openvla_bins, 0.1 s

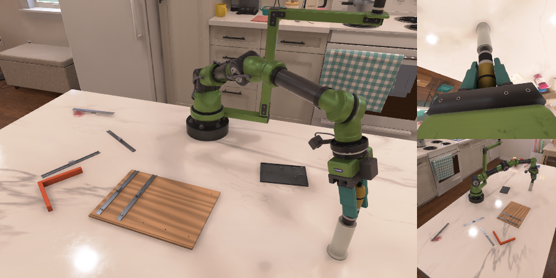R 314 143 648, 23 93 29, 75 -36 55, 35. Camera 632, -1 -84 -54

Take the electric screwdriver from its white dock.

128 118 122 127 128 128 67
